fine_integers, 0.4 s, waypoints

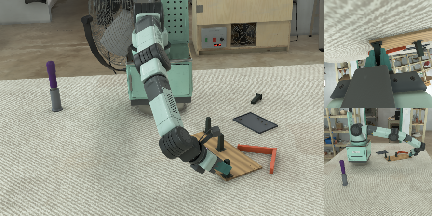R 570 184 43, -37 67 -64, -88 -47 2, 15. Camera 1819 -7 840, -91 0 -42, 3 100 -4
57019,18380,4325,-21498,13099,10252,1532

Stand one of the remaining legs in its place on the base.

57050,18436,3942,-21499,13090,10243,42
